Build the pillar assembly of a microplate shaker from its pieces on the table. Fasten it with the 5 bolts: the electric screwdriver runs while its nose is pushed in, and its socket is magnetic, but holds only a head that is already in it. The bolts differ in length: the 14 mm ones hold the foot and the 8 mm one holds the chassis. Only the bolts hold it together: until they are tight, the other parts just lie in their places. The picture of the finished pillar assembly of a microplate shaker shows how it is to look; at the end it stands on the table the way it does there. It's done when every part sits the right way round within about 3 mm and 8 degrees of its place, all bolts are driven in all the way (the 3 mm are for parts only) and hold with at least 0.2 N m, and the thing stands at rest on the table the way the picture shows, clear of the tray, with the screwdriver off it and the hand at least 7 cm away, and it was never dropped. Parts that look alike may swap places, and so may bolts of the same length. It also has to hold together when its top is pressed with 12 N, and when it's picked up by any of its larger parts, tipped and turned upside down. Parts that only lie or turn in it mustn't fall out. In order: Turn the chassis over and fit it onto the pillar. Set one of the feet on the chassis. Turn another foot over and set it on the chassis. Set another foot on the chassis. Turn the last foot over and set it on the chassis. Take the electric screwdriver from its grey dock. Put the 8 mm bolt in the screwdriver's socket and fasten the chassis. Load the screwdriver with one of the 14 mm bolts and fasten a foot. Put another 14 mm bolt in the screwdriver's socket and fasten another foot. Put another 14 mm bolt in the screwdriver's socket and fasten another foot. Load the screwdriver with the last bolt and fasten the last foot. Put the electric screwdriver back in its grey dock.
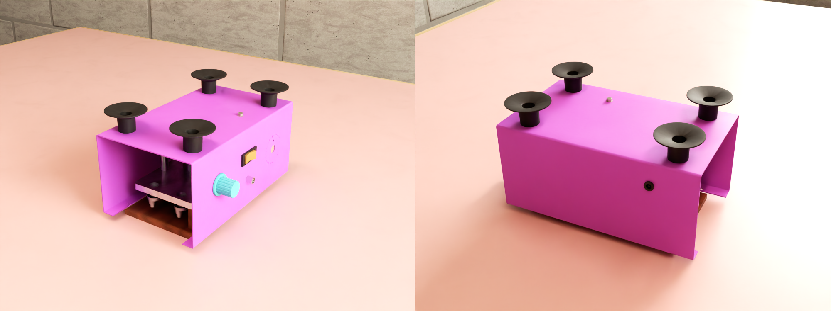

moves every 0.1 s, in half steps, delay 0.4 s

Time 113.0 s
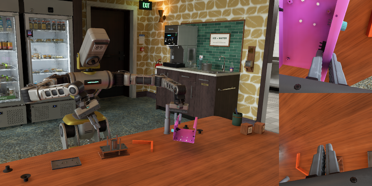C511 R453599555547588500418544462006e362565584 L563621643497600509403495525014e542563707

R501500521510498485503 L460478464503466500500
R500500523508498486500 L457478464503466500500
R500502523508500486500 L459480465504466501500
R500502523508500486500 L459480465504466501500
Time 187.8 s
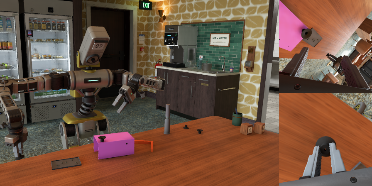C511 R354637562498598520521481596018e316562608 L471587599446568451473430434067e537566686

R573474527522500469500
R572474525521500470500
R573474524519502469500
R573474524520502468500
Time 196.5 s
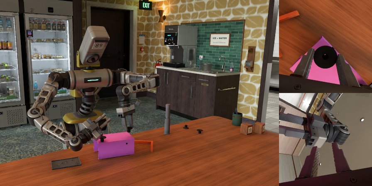C511 R460596593567453557428439534027e364597594 L489618606517598488442500419044e526557667

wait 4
L500502500
L500516500
L501532498
L501536498
L500530500
L502522501
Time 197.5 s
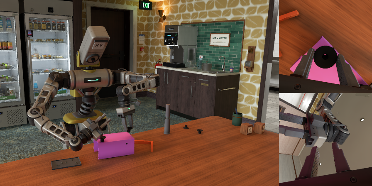C511 R460596593567453557428439534027e364597594 L489618606517598488442500419044e526557667

L500516500
L501508498
L500502500500500500514
L500500500500500500512
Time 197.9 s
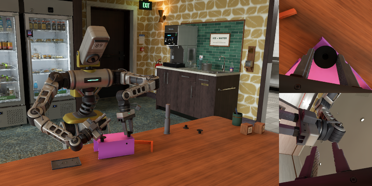C511 R460596593567453557428439534027e364597594 L489625606517598488442500419044e526560667

hold
hold
hold
hold
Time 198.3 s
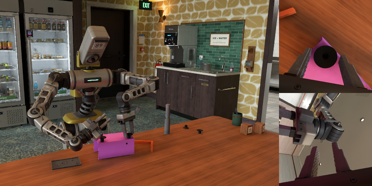C511 R460596593567453557428439534027e364597594 L489627606517598488442500419055e526562667

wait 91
L500494500
L500470500
L507450508502498501500
L534458531508492503500
L562476551512488504505
L576496562513484505500
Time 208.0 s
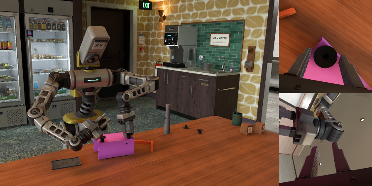C511 R460596593567453557428439534027e364597594 L489626606517598488442500419056e526561667

L578510566513484505500
L579518567513484505497
L579518564513484503500e528500565
L578518563512484501500
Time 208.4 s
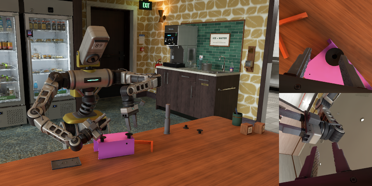C511 R460596593567453557428439534027e364597594 L496618612515599493446503416060e530558673

L576516562510484500500
L575518564511484499500
L576516562510486497500
L579516562507486498505
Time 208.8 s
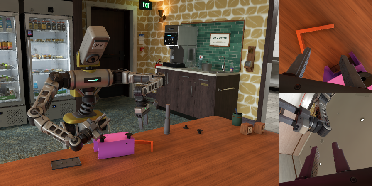C511 R460596593567453557428439534027e364597594 L513621626512599504456509410058e538558688

L582516561505484497503
L580516560505484494500
L580514560505484494500
L580512560502484494500
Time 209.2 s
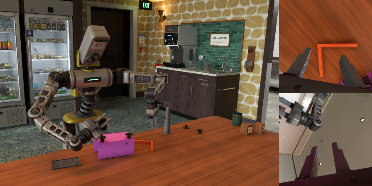C511 R460596593567453557428439534027e364597594 L529624639511599513467516407058e541559701

L580514560501486493500
L578516559502486491500
L580516557500484490505
L580514560497484490500
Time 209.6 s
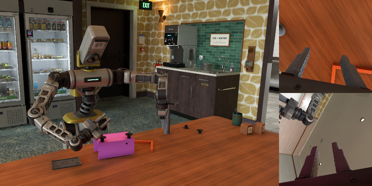C511 R460596593567453557428439534027e364597594 L547628652513598518479520404061e542560713

L580514563496484489503
L582516561494486488500
L583516560494486488500
L581516558491484488500
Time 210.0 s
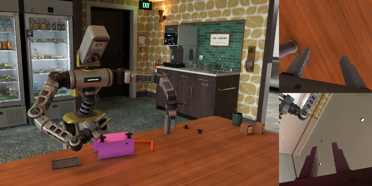C511 R460596593567453557428439534027e364597594 L564631665516597520491522403061e542561723

L581514558490484487500
L580514557490484487500
L578512556488484486505
L575512554488486486500
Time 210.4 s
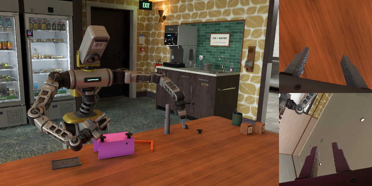C511 R460596593567453557428439534027e364597594 L582635678521596518503518402064e541562730

L569512549487486487500
L551510535490490490500
L534506521493494492505
L518502509495496496505
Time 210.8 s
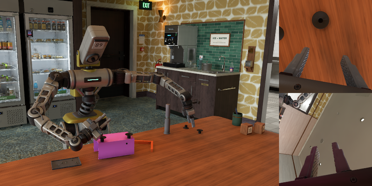C511 R460596593567453557428439534027e364597594 L597637689527595514515511402064e540562735

L506500502498498499497
hold
hold
hold
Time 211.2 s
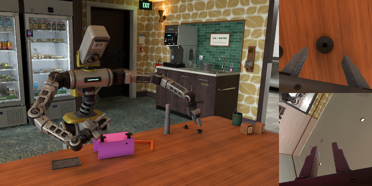C511 R460596593567453557428439534027e364597594 L611640698534594509525501403069e539563735

hold
hold
hold
hold
hold
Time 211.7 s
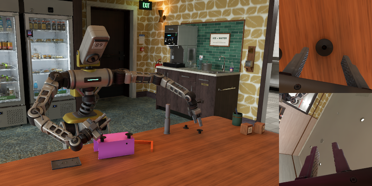C511 R460596593567453557428439534027e364597594 L612640698534593509525500403066e539563735

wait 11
L502502501500500500497
L506518502
L509536505500500500497
L512548504
L513548505
L512540504
L509528502
L504514501
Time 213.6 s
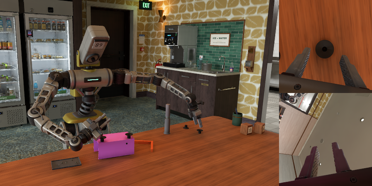C511 R460596594567453557428439534027e364597594 L613642699534593509526500403060e540565733

hold
hold
hold
hold
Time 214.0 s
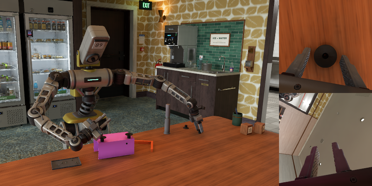C511 R460596593567453557428439534027e364597594 L615652700534593509526500403060e540569728

hold
hold
hold
hold
L500500500500500500479
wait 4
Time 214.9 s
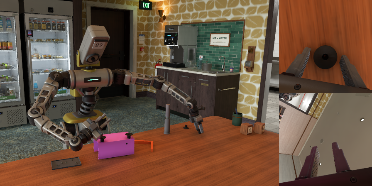C511 R460596593567453557428439534027e364597594 L615653700535593509525500403060e540569728

L500500500500500500493
hold
L500500500500500500504
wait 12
L500488500
L500464500
L487446495505504504500
L460444484513508510500
L435456472519512515500
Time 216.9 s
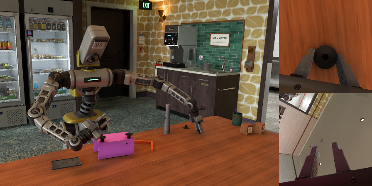C511 R460596593567453557428439534027e364597594 L615652700534593509525500403044e540569728

L423470468522514517500
L416482465524516518500
L412488459522516520500
L410490455520516520500
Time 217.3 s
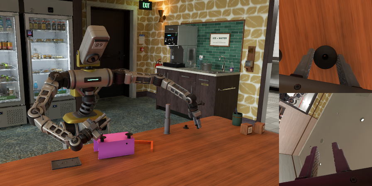C511 R460596594567453557428439534027e364597594 L610642698531594513521506403044e540565732

L413490455515514520500
L413488455512516517500
L412484457510516516500e504492478
Re499500502 L410484455509514515500
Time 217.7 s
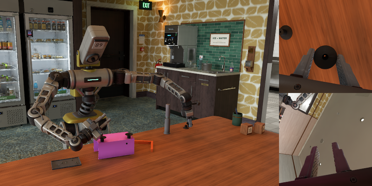C511 R460596593567453557428439534027e364597594 L592638690521594525508524403044e540563732

L412484454507514513500e505498474
L415484453505514514500
L413482452503514512500
L413486452501514511500
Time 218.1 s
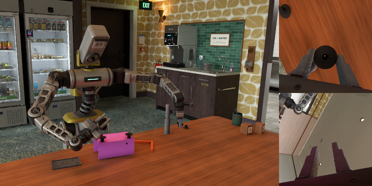C511 R460596593567453557428439534027e364596594 L576635682514594531495532406044e541563728

L416488452498514509500
L416488452494514508500
L418486456492514507500e502496468
L419486454492514504500
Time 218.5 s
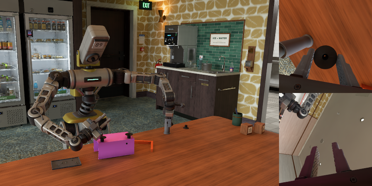C511 R460596594567453557428439534027e364597595 L554631671509594534480535408044e542563723

L421486451490516503500
L420486450489516501500
L420488450487514500500
L418490449484514498500
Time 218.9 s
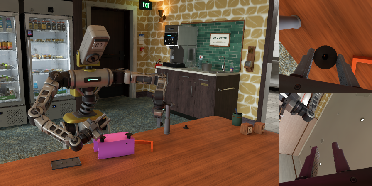C511 R460596594567453557428439534027e364597595 L536628661508595529469530410044e542563716

L419488447482516496500e492496445
L421484448481516495500
L420482450478516493500
L419484452476516492500
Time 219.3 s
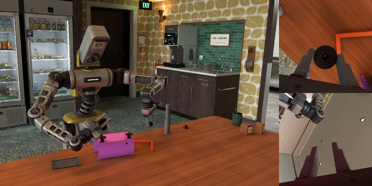C511 R460596593567453557428439534027e364597594 L519625650511597520459522412044e542563706

L420484450476516489500
L423486450477516487500
L432486454477514487500e467492429
L444486464479512488500
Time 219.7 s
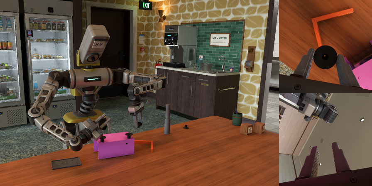C511 R460596593567453557428439534027e364596595 L503622640516599506450513414044e539563694

L461490475485508490500
L477494484491504495500
L491500493
hold
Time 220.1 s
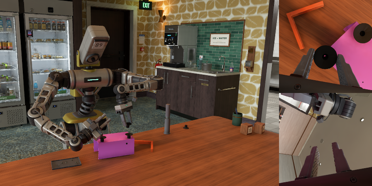C511 R460596594567453557428439534027e364597594 L486619629525595484441502420044e533563678

L500500500
hold
hold
hold
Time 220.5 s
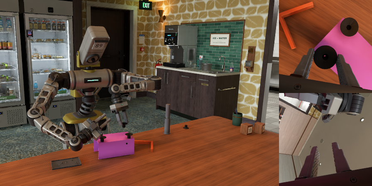C511 R460596593567453557428439534027e364597594 L481618626528593478438499421044e529562672

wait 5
L501514498
L501530498
L501534498
L500528497
L501522498
L501516498
L500510500
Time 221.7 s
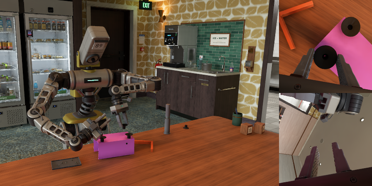C511 R460596593567453557428439534027e364597594 L481621626528594478439500421044e529564672

L500504500500500500514
L500500500500500500512
hold
hold
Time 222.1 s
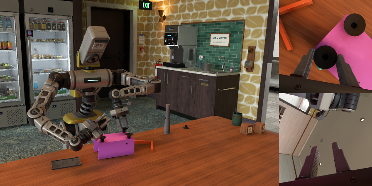C511 R460596593567453557428439534027e364597594 L482626626528593478439500421044e529567672

hold
hold
hold
hold
hold
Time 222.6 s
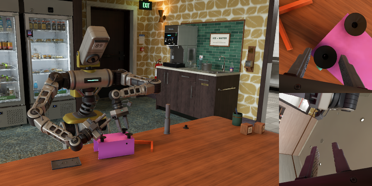C511 R460596593567453557428439534027e364597594 L481626626528594478439500421056e529567672

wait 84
R502500501500500500504 L500496500
R503498502496500499500 L502474501
R508496503490500500500 L509454502500498500500
R511494506484500500500 L541456506500490500500
R515494507480500500500 L575470511500480500503
R517494508477500500500 L594488513500474503500e537484570
R517494508477500500504 L599504514500474503500
